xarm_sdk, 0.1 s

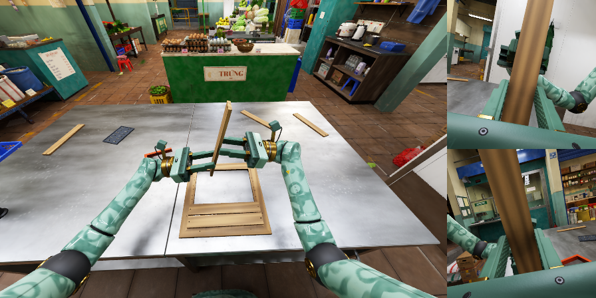R 481 -13 267, -2 98 21, 100 2 1, 38. L 481 25 208, 0 -98 22, -100 0 0, 38. Base. Head -2 45. Camera 168 -3 566, 71 -3 -71, -4 -100 0
right.set_servo_cartesian([480.8, -12.9, 266.6, 1.9, -77.7, -90.5])
right.set_gripper_position(296)
left.set_servo_cartesian([481.0, 24.8, 207.8, -0.5, -77.6, 90.6])
left.set_gripper_position(296)
base.move(0.0, 0.0, 0.0)
head.move(-2.1, 44.9)

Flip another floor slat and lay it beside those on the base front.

right.set_servo_cartesian([480.7, -13.0, 266.4, 2.1, -77.8, -90.7])
right.set_gripper_position(219)
left.set_servo_cartesian([481.5, 24.9, 208.3, -0.4, -77.4, 90.6])
left.set_gripper_position(497)
